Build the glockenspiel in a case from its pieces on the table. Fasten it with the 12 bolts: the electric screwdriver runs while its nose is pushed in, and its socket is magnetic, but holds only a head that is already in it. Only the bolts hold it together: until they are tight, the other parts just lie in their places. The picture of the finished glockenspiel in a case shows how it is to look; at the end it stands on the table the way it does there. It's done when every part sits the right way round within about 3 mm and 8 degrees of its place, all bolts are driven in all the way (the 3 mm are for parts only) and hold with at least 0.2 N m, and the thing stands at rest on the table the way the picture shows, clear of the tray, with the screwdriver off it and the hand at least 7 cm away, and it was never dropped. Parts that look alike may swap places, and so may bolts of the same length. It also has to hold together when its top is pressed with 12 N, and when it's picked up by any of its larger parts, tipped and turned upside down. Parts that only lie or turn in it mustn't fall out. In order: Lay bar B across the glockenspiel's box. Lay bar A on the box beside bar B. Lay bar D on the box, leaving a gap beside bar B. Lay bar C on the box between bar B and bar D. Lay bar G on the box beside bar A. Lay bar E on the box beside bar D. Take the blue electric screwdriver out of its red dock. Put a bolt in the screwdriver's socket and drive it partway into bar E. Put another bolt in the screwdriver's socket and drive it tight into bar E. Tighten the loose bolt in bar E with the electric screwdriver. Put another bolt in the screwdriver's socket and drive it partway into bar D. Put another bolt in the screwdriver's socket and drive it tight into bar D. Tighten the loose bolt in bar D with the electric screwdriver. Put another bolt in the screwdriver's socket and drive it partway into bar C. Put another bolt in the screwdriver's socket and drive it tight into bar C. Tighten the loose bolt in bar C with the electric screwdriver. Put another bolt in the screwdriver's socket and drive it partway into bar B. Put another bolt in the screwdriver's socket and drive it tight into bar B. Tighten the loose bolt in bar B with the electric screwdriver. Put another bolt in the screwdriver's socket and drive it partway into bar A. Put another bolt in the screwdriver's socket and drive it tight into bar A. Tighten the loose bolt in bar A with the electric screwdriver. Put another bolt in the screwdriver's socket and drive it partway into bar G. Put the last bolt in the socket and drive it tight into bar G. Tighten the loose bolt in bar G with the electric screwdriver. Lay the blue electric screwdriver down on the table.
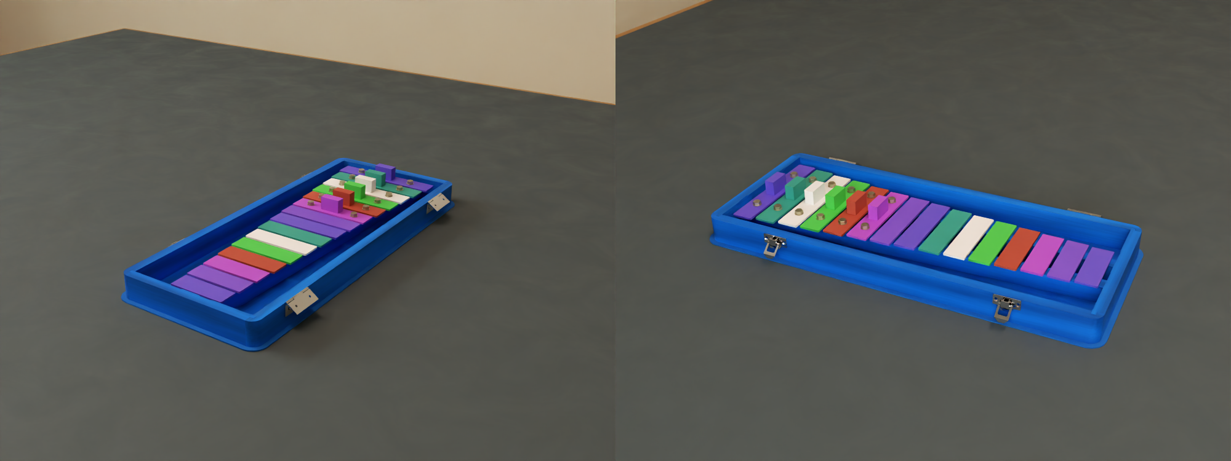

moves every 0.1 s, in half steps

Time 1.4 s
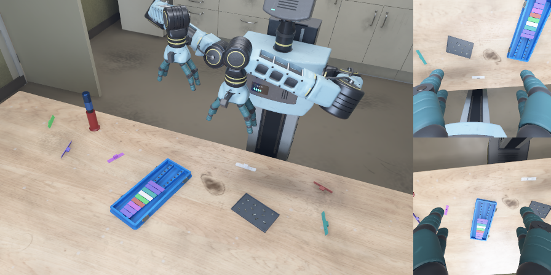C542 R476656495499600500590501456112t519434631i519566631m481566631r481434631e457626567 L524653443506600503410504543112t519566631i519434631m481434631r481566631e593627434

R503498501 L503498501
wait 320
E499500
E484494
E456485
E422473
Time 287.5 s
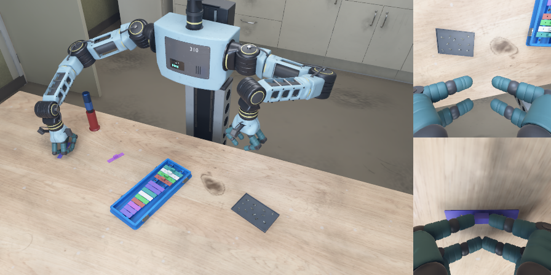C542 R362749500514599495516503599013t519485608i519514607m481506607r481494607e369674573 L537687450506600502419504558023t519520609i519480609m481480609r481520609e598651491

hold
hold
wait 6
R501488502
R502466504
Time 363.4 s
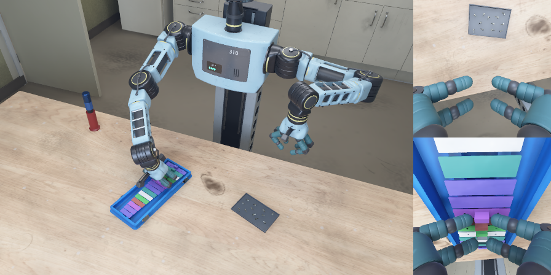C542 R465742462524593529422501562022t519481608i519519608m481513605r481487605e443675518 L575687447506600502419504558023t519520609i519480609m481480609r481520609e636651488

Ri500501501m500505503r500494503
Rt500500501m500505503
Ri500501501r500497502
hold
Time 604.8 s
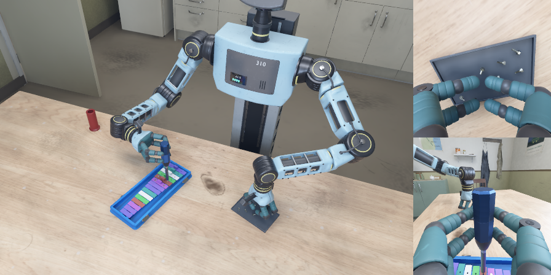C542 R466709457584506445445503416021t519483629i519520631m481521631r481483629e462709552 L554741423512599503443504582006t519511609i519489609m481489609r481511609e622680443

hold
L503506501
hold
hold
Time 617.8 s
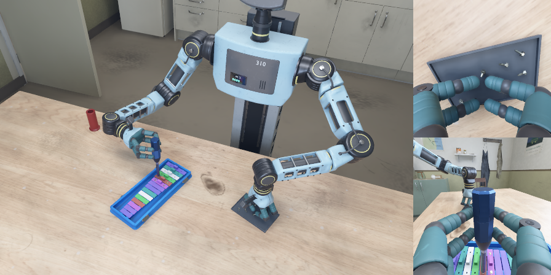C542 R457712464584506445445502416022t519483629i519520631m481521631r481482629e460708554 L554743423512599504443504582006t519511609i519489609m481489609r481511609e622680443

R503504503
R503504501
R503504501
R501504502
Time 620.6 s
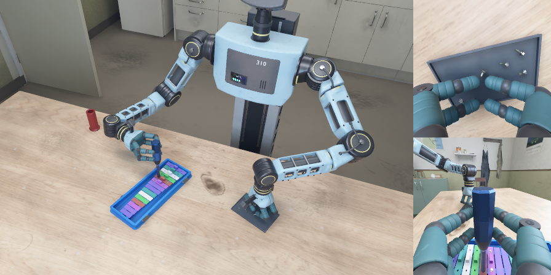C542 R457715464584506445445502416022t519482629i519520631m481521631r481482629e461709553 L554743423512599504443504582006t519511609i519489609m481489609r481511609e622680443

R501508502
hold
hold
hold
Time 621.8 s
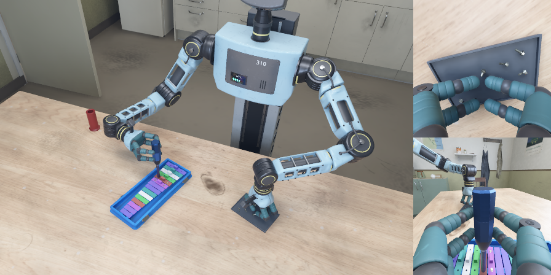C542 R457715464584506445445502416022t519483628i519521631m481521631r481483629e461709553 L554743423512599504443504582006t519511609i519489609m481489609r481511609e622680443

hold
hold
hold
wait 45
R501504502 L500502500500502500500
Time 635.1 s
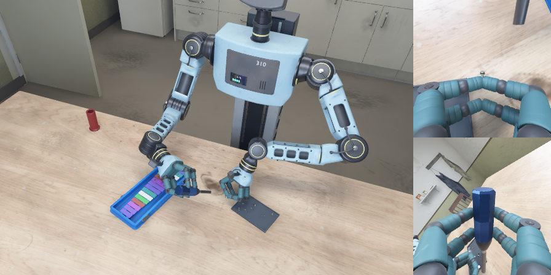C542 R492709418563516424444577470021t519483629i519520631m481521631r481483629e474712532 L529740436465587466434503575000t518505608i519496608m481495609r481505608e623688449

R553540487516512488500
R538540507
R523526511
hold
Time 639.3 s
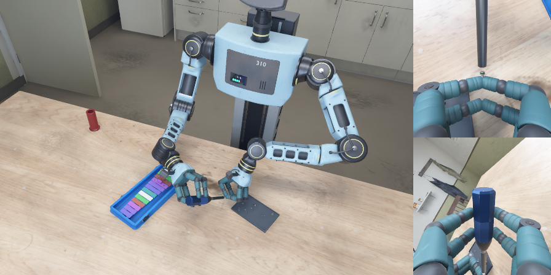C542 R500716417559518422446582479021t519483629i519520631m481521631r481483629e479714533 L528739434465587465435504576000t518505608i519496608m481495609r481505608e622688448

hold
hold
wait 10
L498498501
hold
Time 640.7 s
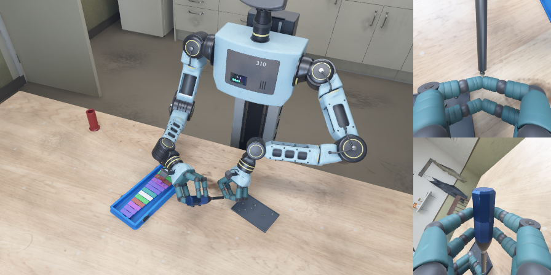C542 R500716417559518422446582479021t519483629i519520631m481521631r481483629e479714533 L527738434465587465435505576000t518505608i519496608m481495609r481505608e621688447

L498496501
L498496501
hold
L498498501
L498498501
L498496501
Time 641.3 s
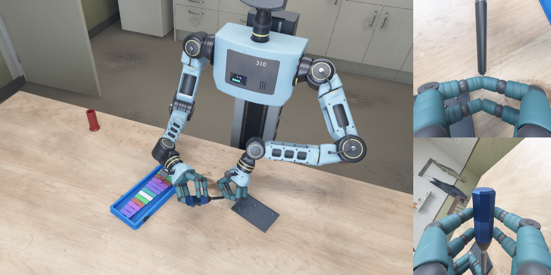C542 R500716417559518422446582479021t519483629i519520631m481521631r481483629e479714533 L527738433465587465435505576000t518505608i519496608m481495609r481505608e621688447

hold
L500496500
hold
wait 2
L498498501
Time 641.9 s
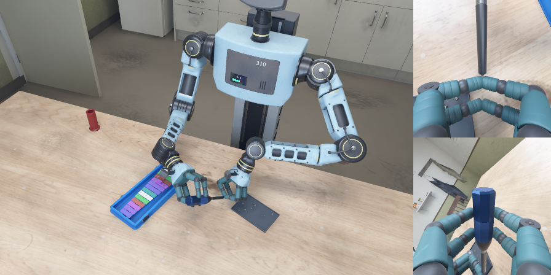C542 R500716417559518422446582479021t519483629i519521631m481521631r481483629e479714533 L527737433465587465435505576000t518505608i519496608m481495609r481505608e621688447

hold
hold
Le502510508
hold
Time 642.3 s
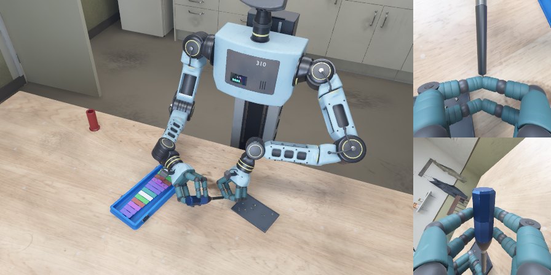C542 R500716417559518422446582479021t519483629i519520631m481521631r481483629e479714533 L526737433465587465435505576000t518505608i519496608m481495609r481505608e621688447

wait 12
L500498500
hold
Lt500497498i500504497m500505496r500495496
Lt500499499i500501499m500501499r500499499
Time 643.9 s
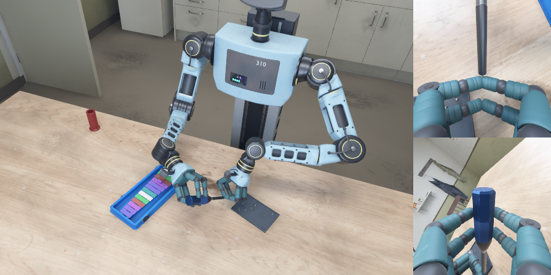C542 R500716417559518422446582478021t519483629i519520631m481521631r481483629e479713533 L526737433465587465435505576000t518505608i519496608m481494609r481506608e621689448

Lt500502500i500498500m500498500r500502500
Lt500504500i500496500m500496500r500504500
L499500503t500506501i500493501m500495500r500505500
Lt500505501m500495500
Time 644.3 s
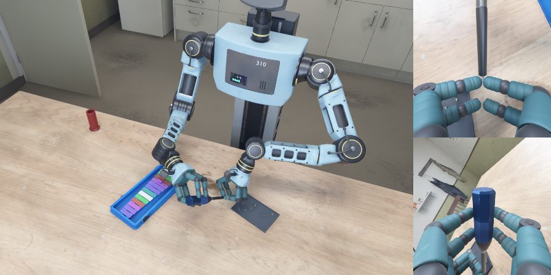C542 R500716417559518422446582479021t519483629i519520631m481521631r481483629e479713533 L526737433465587465435505576003t518510608i519491608m481490609r481510609e621689448

Lr500503500
Lt500502500
Lt500501500i500499500
hold
hold
L501498502
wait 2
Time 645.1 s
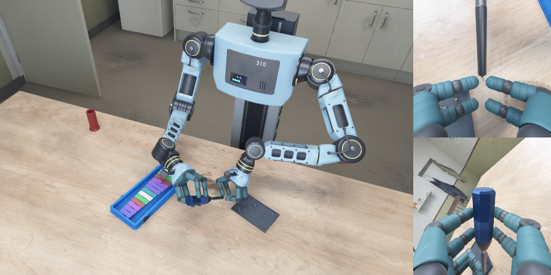C542 R500716417559518422446582479021t519483629i519520631m481521631r481483629e479713533 L526737433465587465435505576008t518512609i519488609m481487609r481512609e621689448

hold
hold
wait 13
R497492499 L506500504
R488478492 L519506513502500499500
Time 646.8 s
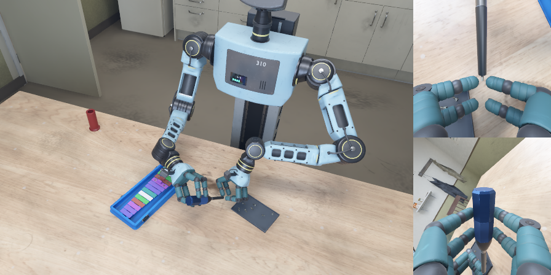C542 R500716417559518422446582479021t519483629i519520631m481521631r481483629e479713533 L526738433465587465435505576008t518512609i519488609m481487609r481512609e621689448

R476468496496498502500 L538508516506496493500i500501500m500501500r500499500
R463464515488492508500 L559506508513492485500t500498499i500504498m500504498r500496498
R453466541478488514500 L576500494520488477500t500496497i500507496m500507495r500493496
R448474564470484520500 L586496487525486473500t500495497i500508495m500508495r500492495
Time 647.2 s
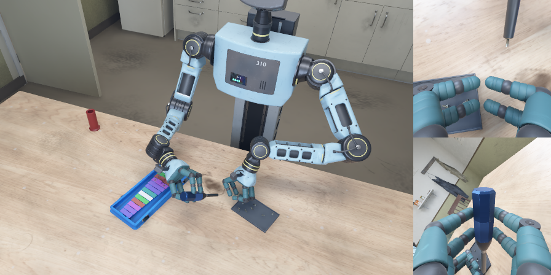C542 R494711418561516423444578473021t519483629i519520631m481521631r481483629e475712533 L535739434472591469433505574003t518510608i519491607m481491607r481509607e626687449

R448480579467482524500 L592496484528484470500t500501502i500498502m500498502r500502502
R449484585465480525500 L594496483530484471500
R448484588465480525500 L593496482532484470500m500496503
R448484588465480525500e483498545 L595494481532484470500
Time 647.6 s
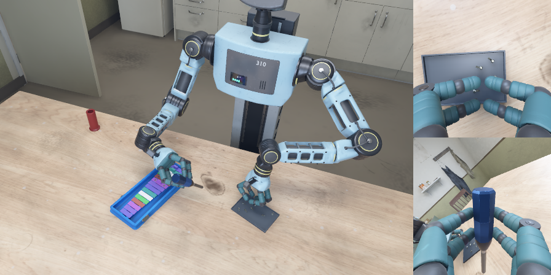C542 R485709431567511427438563453021t519483629i519520631m481521631r481483629e471713542 L550738431489598483428504569005t518511609i519490609m481490609r481510609e632681448

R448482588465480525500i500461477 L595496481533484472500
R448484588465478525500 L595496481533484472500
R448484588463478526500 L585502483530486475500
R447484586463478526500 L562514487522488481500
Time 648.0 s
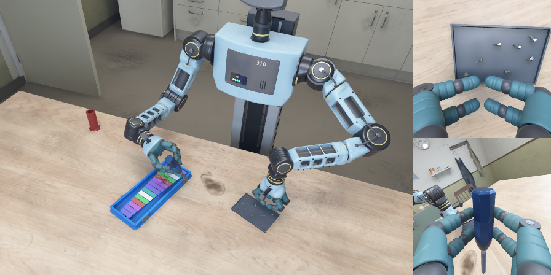C542 R476707445573507433437543436021t519483629i519520631m481521631r481483629e468712550 L565738428505600501422504563006t518511610i519489609m481489609r481511609e636676448

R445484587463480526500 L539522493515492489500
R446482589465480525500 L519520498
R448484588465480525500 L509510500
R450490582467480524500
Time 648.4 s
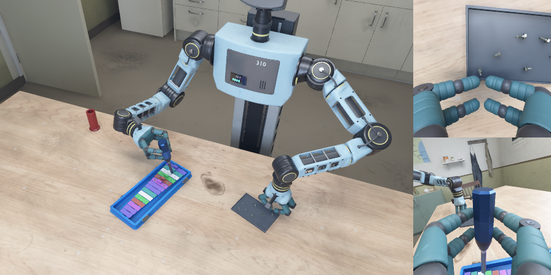C542 R466704459579506439440519423021t519483629i519520631m481521631r481483629e464710555 L569741427510599507420503561006t518511610i519489609m481489609r481511609e636676448

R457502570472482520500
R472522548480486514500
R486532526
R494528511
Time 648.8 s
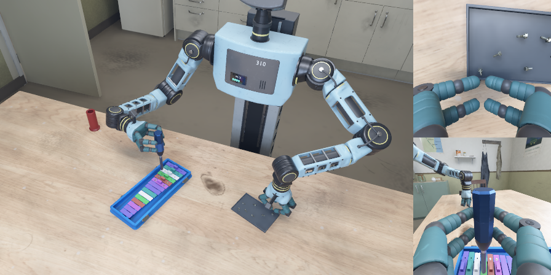C542 R460707467583505445445503417021t519483629i519520631m481521631r481483629e463709558 L569741427510599507420504561006t518511610i519489609m481489609r481511609e636676448

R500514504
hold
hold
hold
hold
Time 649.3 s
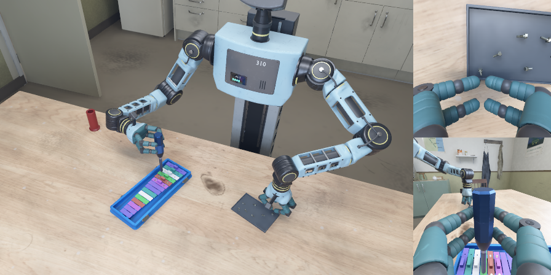C542 R460709468584506446445503416021t519483629i519520631m481521631r481483629e463709558 L569741427510599507420504561006t518511610i519489609m481489609r481511609e636676448

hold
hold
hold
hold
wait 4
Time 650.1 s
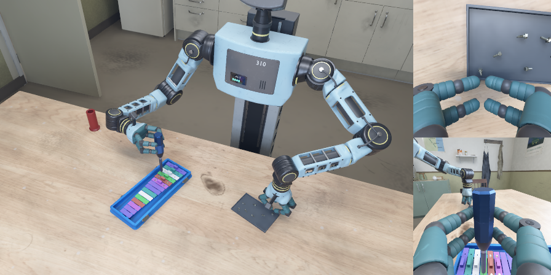C542 R460709468584506446445503416021t519483629i519520631m481521631r481483629e463709558 L569741426510599507420504561006t518511610i519489609m481489609r481511609e636676448

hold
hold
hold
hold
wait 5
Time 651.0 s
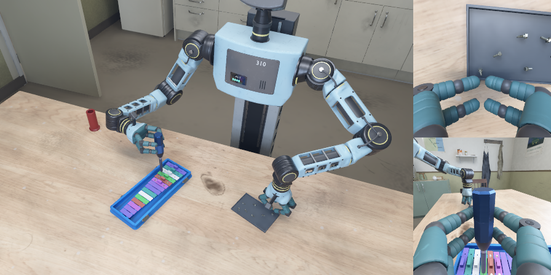C542 R460709468584506446445503416021t519483629i519520631m481521631r481483629e463709558 L569741426510599507420504561006t518511610i519489609m481489609r481511609e636676448

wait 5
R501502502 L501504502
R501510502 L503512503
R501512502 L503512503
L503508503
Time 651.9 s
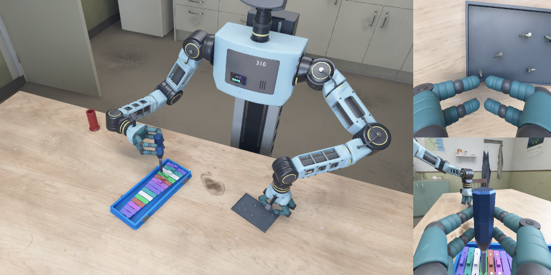C542 R460710468584505446445503416021t519483629i519520631m481521631r481483629e463709557 L570742427510599507420504561006t518511610i519489609m481489609r481511609e636677449

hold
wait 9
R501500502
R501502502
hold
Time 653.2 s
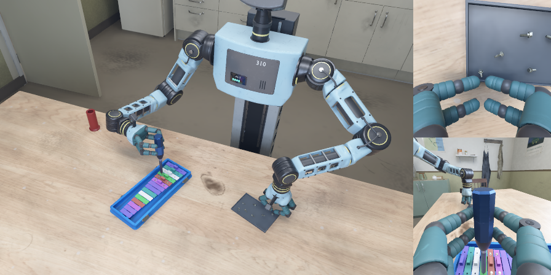C542 R460711468584506446445503416021t519483629i519520631m481521631r481483629e463709557 L570743427510599507420504561006t518511610i519489609m481489609r481511609e637677449

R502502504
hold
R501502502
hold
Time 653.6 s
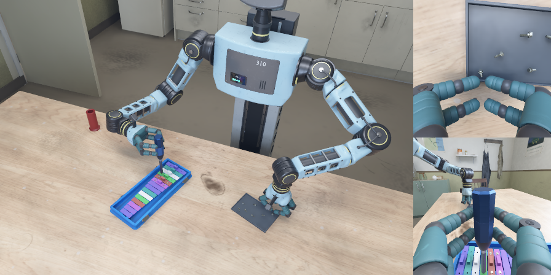C542 R460712468584506446445503416021t519483629i519520631m481521631r481483629e463709557 L570743427510599507420504561006t518511610i519489609m481489609r481511609e637677449

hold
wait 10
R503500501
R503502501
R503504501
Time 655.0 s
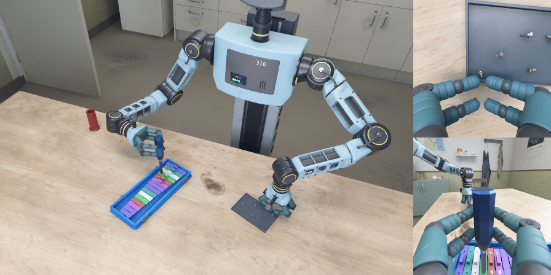C542 R460712468584506446445503416021t519483629i519520631m481521631r481483629e463709557 L570743427510599507420504561006t518511610i519489609m481489609r481511609e637677449

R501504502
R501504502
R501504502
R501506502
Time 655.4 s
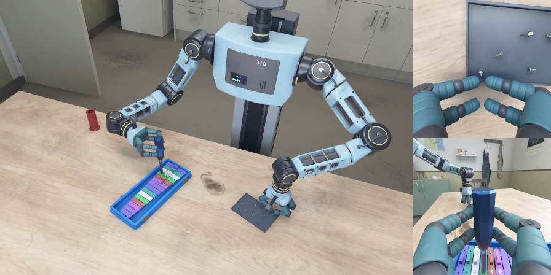C542 R460713468584505446445503416021t519483629i519520631m481521631r481483629e463709557 L570743427510599507420504561006t518511610i519489609m481489609r481511609e637677449

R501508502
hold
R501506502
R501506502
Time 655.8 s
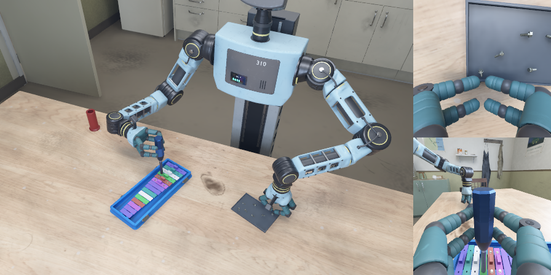C542 R460713468584505446445503416021t519483629i519520631m481521631r481483629e463709557 L570743427510599507420504561006t518511610i519489609m481489609r481511609e636677449

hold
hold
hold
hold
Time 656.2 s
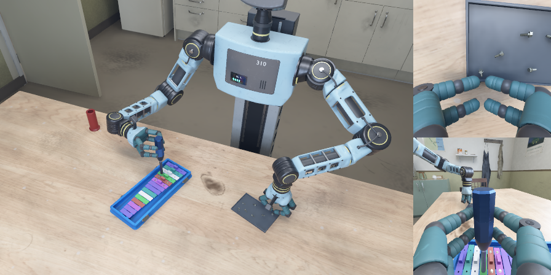C542 R460713468584505446445503416021t519483629i519520631m481521631r481483629e463709557 L570743427510599507420504561006t518511610i519489609m481489609r481511609e636677449

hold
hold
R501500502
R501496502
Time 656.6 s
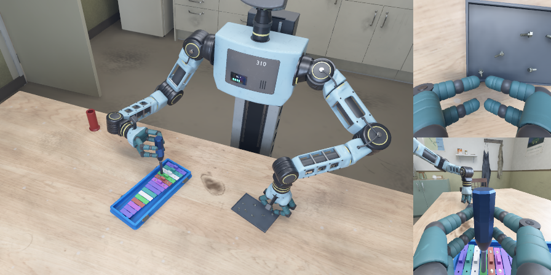C542 R460713468584505446446503416021t519483629i519520631m481521631r481483629e463709557 L570743427510599507420504561006t518511610i519489609m481489609r481511609e636677449

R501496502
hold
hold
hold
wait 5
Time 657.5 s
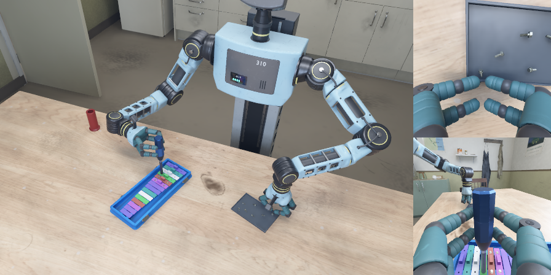C542 R460713468584505446445503416021t519483629i519520631m481521631r481483629e463709557 L570743427510599507420504561006t518511610i519489609m481489609r481511609e636677449

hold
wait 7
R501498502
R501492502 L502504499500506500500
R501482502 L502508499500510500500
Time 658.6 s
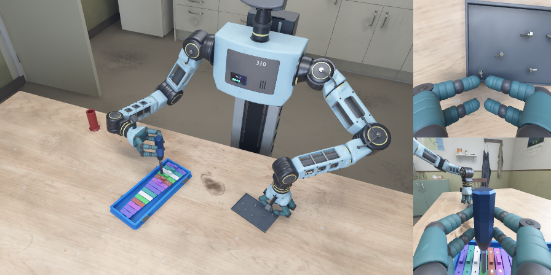C542 R460713468584506446445503416021t519483629i519520631m481521631r481483629e463709557 L570743426510599507422504562006t518511610i519489609m481489609r481511609e636677449

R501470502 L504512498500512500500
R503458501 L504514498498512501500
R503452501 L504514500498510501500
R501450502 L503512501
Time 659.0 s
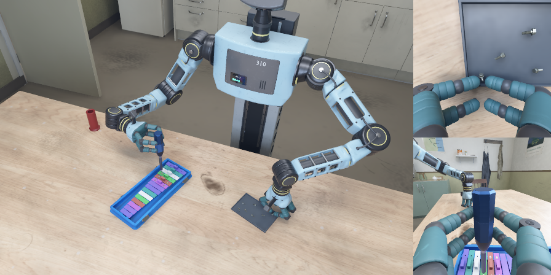C542 R460706468584506446445503416021t519483629i519520631m481521631r481483629e462709558 L570745426511599506426504567006t518511610i519489609m481489609r481511609e636677449

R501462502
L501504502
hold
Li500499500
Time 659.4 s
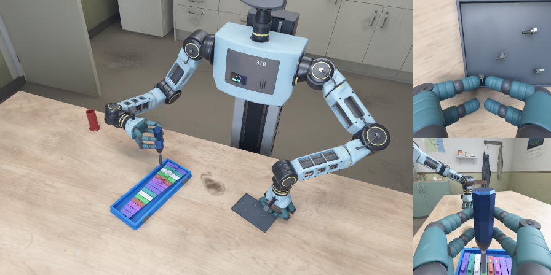C542 R460703468584506446446503416021t519483629i519520631m481521631r481483629e461708558 L570746426510599506426504567005t518511609i519490609m481489609r481511609e636678449

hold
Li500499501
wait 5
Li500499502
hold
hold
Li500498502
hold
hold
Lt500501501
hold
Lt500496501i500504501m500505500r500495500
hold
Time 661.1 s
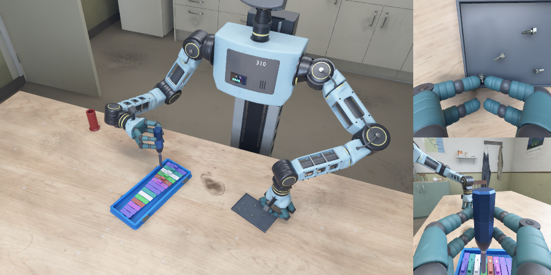C542 R460703468584506446446503416021t519483629i519520631m481521631r481483629e461708557 L570746426510599505426504567002t518509609i519491609m481491609r481509609e636678449

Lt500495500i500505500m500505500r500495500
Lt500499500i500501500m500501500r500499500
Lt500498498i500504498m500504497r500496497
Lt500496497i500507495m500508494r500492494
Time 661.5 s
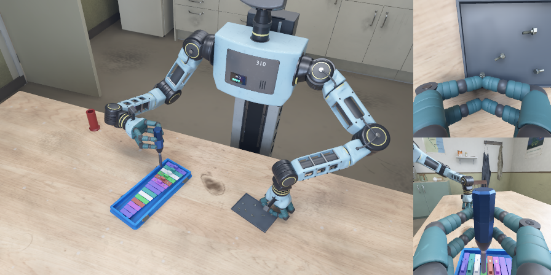C542 R460703468584506446446503416021t519483629i519520631m481521631r481483629e461708557 L570746426510599506426504567000t518506608i519495608m481494609r481506609e636678449

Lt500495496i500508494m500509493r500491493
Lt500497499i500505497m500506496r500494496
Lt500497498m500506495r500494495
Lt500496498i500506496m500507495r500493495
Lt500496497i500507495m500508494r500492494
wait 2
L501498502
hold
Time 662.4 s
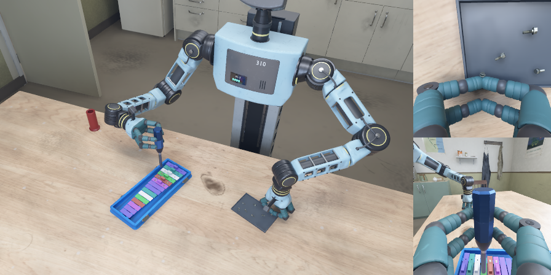C542 R460703468584506446446503416021t519483629i519520631m481521631r481483629e461708557 L570746426510599506426504567000t518505608i519495608m481494608r481505608e636678449

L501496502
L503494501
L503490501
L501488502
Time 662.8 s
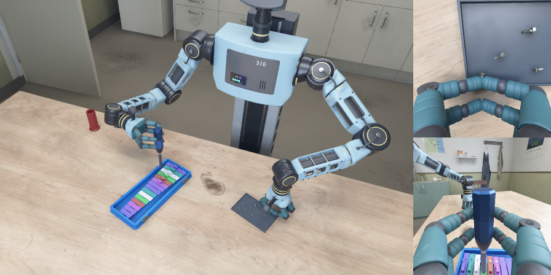C542 R460703468584506446446503416021t519483629i519520631m481521631r481483629e461708557 L570745426510599506426504567000t518505608i519495608m481494608r481505608e636677449

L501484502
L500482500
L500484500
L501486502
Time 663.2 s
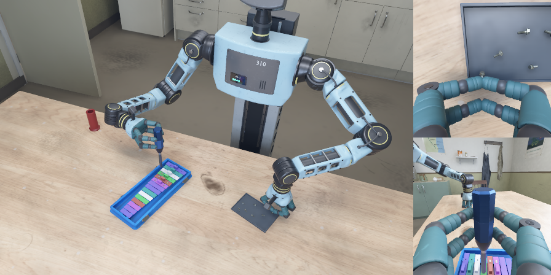C542 R460703468584506446446503416021t519483629i519520631m481521631r481483629e461708557 L570742426510599506426504567000t518505608i519495608m481494608r481505608e637677449

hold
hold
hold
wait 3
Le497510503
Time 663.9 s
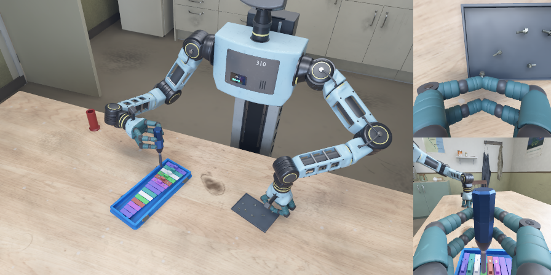C542 R460703468584506446446503416021t519483629i519520631m481521631r481483629e461708557 L570742426511599506426504567000t518505608i519495608m481494608r481505608e637676449

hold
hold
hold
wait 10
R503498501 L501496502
